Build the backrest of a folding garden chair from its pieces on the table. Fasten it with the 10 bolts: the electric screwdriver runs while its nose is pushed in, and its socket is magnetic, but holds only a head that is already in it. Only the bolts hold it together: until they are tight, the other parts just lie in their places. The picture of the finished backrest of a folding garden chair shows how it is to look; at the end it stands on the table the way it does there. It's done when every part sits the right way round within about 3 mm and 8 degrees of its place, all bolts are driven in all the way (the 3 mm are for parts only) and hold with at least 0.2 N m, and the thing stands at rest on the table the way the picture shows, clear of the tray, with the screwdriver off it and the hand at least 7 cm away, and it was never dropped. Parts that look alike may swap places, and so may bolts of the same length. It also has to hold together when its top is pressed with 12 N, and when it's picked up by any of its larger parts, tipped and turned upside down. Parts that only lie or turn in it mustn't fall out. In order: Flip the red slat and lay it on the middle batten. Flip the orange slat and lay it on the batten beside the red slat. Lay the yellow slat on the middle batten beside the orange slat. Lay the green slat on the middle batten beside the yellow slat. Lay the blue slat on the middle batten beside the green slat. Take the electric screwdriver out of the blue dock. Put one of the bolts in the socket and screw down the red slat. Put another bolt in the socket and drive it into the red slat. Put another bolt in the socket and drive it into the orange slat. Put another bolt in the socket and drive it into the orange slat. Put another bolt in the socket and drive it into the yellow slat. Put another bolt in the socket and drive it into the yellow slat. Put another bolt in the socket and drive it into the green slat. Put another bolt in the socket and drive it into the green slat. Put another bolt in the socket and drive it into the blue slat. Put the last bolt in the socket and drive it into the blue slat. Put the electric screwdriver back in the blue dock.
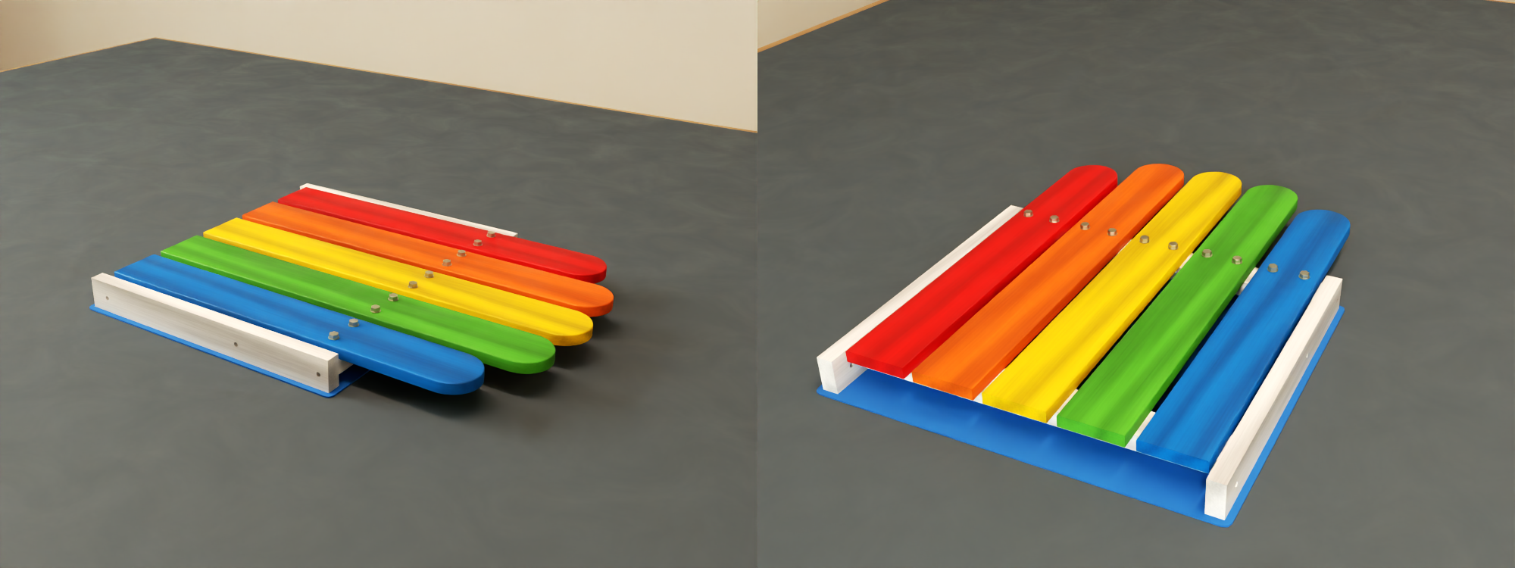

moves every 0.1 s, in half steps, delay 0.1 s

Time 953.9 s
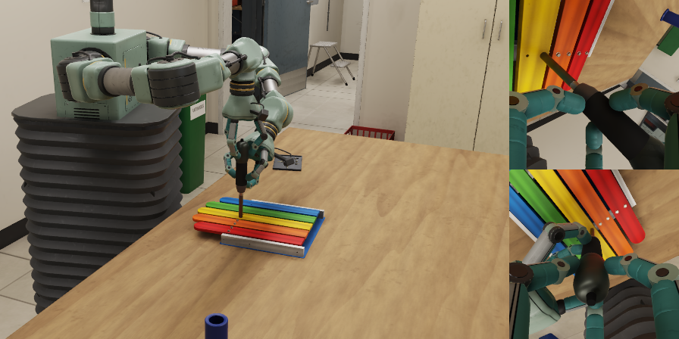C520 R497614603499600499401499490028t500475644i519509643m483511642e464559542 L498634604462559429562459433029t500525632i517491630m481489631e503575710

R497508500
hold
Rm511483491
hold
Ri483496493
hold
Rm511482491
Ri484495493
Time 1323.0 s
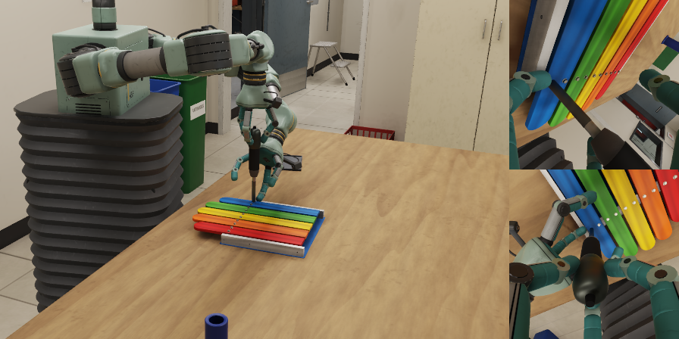C520 R505613629500600498401500483028t500475644i516511643m480509643e479546565 L508645625469559425569460440100t500557647i549472647m448470647e502581730

R491466496t499516493m517488491 L500482524t500491500i490506500m510505500
R491472496t499516492m517489490 L501482537i490506497m510506500
Rt499517492 L505484548t500494500i490506494m510506498
R497490500t499517492 L508486550t500491495i490506489m510506493
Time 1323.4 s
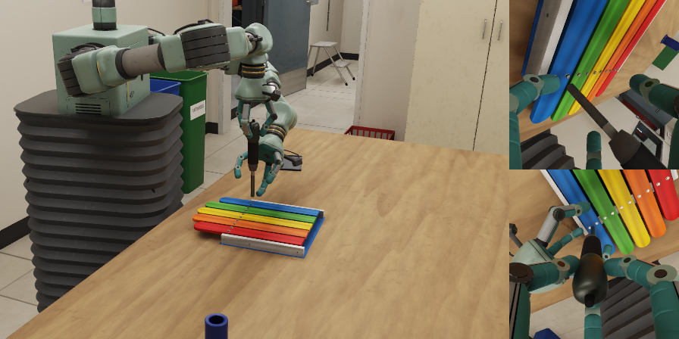C520 R504608628500600498401500483028t500475644i517510643m481509644e477543564 L508643630470559425569460440077t500548647i538478645m458476647e501579735

Rt499516492 L508488545t500489491i495503494m510506489
Rt499516492i488490492 L504490535t500489488i496502494m504503494
Rt499516492 L502492521t500495494i498501496m504502494
Rt499516493 Lt500498497i498501497m502501496
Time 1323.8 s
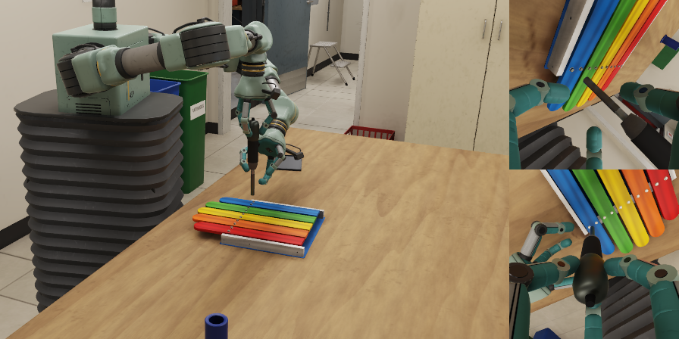C520 R504608628500600498401500483028t500475644i517510643m481510644e477543564 L510641638470559425569460440054t500535636i530483636m469482638e500578741

Rt499516493
Rt499516493 Lt500499498
Rt499516493 Lt500499502i497502499m503502499
Rt499516493 Lt500497501i493504497m507504497
